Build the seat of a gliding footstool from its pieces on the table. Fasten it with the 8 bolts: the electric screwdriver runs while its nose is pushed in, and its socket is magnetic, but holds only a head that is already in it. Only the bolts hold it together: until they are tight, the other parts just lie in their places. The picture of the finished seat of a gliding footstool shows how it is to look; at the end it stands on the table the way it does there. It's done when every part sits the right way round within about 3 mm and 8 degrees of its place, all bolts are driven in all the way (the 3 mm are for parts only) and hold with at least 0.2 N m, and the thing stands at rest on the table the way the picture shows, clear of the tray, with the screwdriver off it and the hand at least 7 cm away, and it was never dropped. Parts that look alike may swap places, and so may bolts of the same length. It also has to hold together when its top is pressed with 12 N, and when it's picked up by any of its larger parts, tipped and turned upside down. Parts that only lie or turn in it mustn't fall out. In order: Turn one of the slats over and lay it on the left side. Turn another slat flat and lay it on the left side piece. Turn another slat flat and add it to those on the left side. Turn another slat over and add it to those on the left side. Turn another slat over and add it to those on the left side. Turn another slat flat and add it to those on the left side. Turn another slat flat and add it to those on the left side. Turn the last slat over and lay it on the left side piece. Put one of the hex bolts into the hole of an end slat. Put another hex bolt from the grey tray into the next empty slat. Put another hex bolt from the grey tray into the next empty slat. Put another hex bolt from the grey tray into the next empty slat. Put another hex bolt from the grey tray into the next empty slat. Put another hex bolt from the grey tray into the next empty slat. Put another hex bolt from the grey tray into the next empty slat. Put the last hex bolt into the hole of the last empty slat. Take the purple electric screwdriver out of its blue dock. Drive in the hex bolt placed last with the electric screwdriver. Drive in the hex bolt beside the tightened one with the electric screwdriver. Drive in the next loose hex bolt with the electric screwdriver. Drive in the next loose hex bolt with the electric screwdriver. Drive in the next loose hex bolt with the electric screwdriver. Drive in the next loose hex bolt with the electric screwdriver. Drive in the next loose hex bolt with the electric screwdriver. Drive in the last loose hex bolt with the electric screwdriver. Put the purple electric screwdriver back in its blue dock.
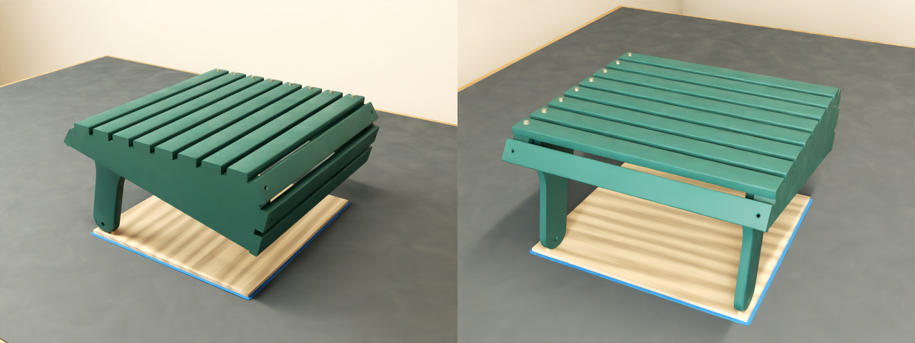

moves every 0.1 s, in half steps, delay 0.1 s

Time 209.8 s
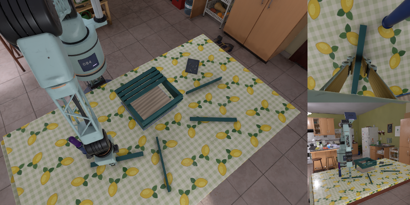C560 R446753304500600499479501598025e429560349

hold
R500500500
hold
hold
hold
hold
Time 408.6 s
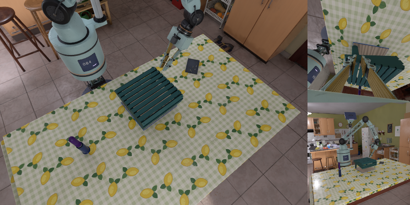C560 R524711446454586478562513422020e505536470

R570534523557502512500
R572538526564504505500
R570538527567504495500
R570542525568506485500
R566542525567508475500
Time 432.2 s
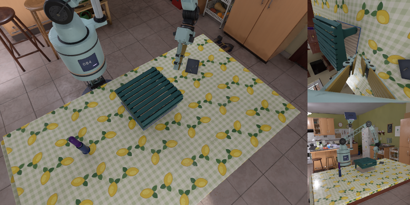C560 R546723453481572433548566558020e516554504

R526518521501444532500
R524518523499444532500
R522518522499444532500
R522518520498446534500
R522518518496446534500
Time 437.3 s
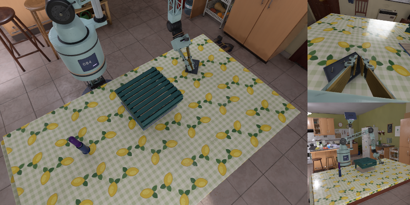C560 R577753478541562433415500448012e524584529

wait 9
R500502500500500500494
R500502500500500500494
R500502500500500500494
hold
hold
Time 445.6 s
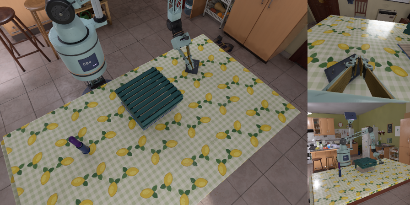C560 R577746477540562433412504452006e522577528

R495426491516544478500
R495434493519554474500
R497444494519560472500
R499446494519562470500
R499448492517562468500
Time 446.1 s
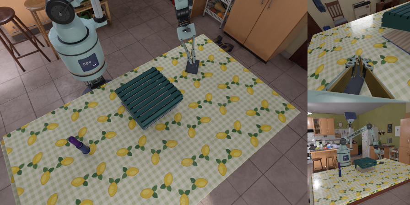C560 R575728475522567429406533501006e516561523

R497446490515560469500
R493448487513560469500
R492452485513560469500
R486456482511560469500
R484458480509560469500
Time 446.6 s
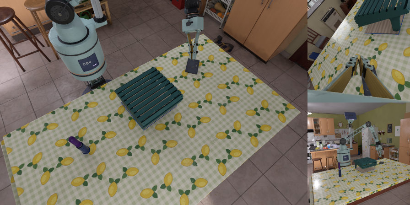C560 R573714471504573432436554554006e512550515

R478462478509560471500
R475464473509560471500
R471468471507562471500
R469474469507562471500
R467480466505562470500
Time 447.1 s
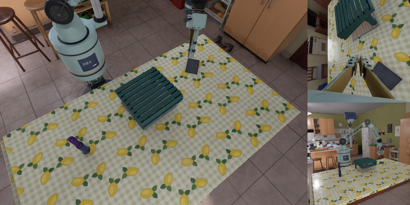C560 R566705463490579440493560580006e508541504

R464482464505562472500
R461486466505562472500
R462492464503562474500
R462496464503564474500
R464498464503564474500
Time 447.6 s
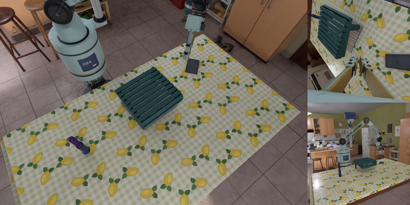C560 R555702454480585451554551567006e503533491

R462498464503562476500
R461498466503562476500
R459498466501564476500
R459496466500564478500
R462496464500564478500
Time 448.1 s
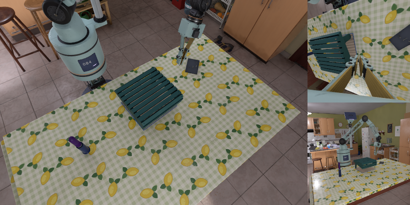C560 R543701444476591465592532521006e498527477

R464498464500564478500
R461498466500564480500
R462498464500564480500
R462500464500564480500
R462502464500564480500
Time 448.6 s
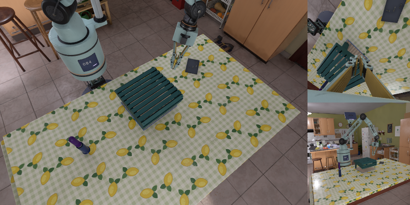C560 R533701435479595479592512462006e490520464

R458500461500564482500
R450500457502560484500
R450502455501546488500
R454504459501530492500
R467510472500516496500
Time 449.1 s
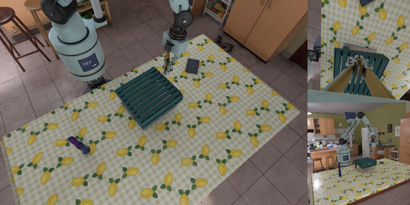C560 R522702425484598488565501424006e483515453

R480514484
R492510495
hold
hold
R500500500
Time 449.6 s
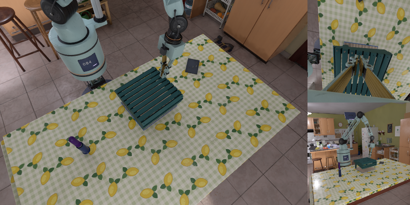C560 R518704422485598489562501422006e481515448

hold
hold
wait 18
R508504505
R519508514
R522512518
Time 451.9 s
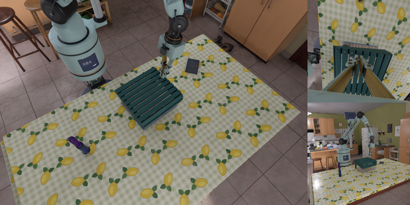C560 R519705423485598489562501422006e483516449

R518512516
R511512509
R506512505
R502508502
R500504500
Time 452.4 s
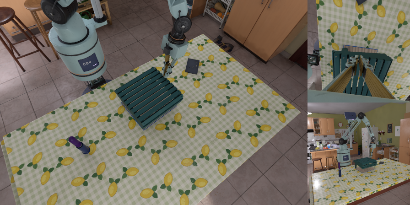C560 R523708426484598488562501422006e486519451

hold
R498504498
R496504498
R496504496
R498504498498500504500
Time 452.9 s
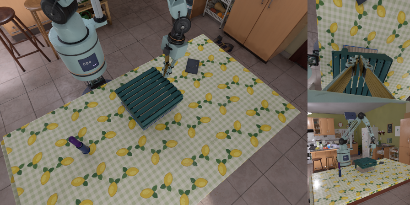C560 R522708426484598489562501422006e486519450

R500504502493500511500
R502504504486500517500
R506504503484500516500
R506504503484500516500
R506506503484500518500
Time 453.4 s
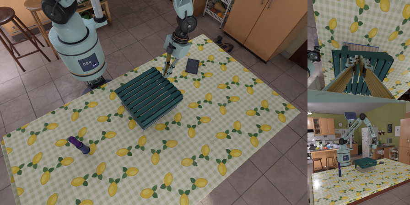C560 R523709426473594480562501421006e494526456

R506506505484500518500
R506506505486500515500
R504504502489498511500
R504504502493498509500
R504502502495500506500
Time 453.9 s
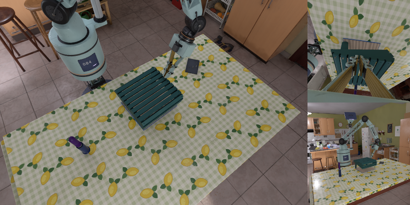C560 R524710427460587470562501421006e503534462

hold
hold
hold
hold
hold
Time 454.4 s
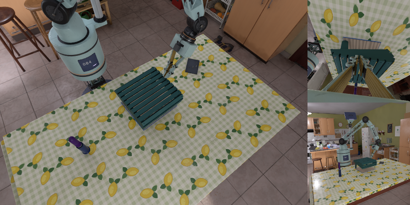C560 R524710427458585468561501421006e503535463

R502502500
R502504500500500498514
hold
hold
hold
hold
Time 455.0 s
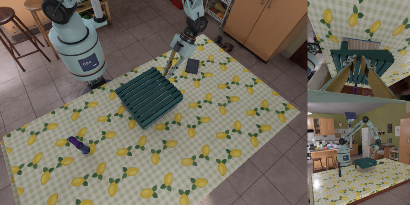C560 R525711427459585468561500421021e504535463

hold
hold
hold
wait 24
R504494502
R507484509
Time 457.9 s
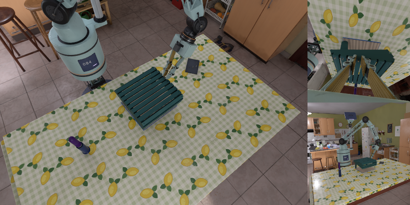C560 R525711427459586469561500421020e503535463

R520490522506494501500
R536508538516484504500
R546522545526474505500
R544526545536466504500
R538526542544460503500
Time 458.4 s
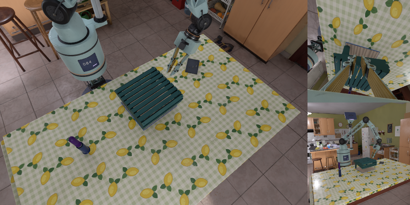C560 R533712436461588474572513432021e505536466

R540526540546458503500
R540528540548458503500
R540528540548460503500
R542530539548460503500
R544532541550458503500
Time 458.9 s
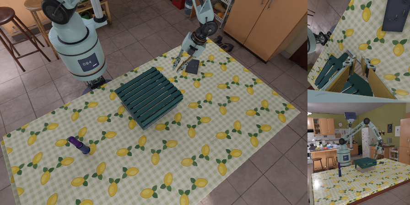C560 R544720448461592499590538481021e511545460

R546534541550458503500
R544534543550458503500
R542536545550458503500
R542536543550458503500
R542538545550458503500
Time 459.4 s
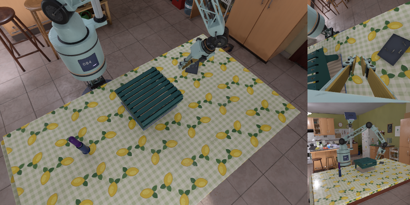C560 R556729459452585520584539536021e522567456

R544538545548458503500
R544538543548460505500
R542538541548460505500
R540538540546462505500
R538536540540466504500
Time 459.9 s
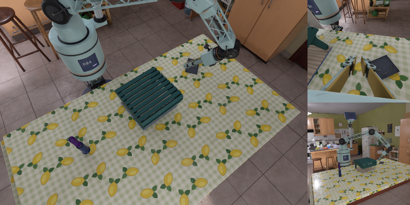C560 R569738470437571531559518578020e534601458

R538536542536470504500
R534536540528476503500
R527534533520486502500
R520528524512494501500
R512524515
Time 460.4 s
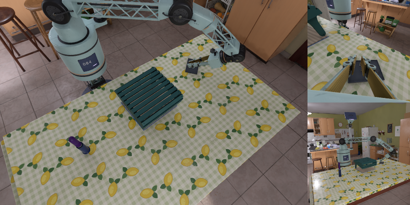C560 R577746479429563532542502591020e538627464

R505516509
hold
hold
hold
hold
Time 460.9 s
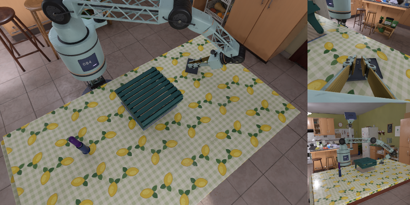C560 R578749481429562533542501591020e538634465

hold
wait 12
R500502500500500500492
R500512500500498500500
R500518500
R500520500
